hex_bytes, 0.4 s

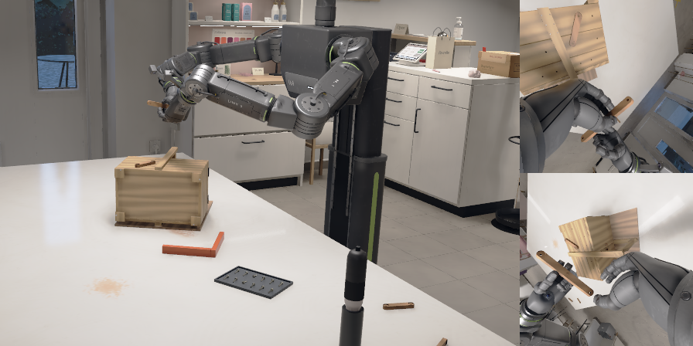R -221 338 1961, 48 -1 -88, -22 97 -13, 29, tips 12 19 104, 19 60 105, 5 60 105, -8 34 56, -18 33 50. L -260 319 1881, -48 1 88, 22 -97 13, 8, tips 13 -28 105, 20 -49 105, 6 -49 105, -9 -36 47, -18 -35 43. Base. Camera 622, 1 26 97, 100 -4 0

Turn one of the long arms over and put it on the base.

7F07F180C80C803805A418008008008008008008008008008008008008008008007F08117F3800800800FFF8008008008008008008008008008008008008008008008037FB7FF
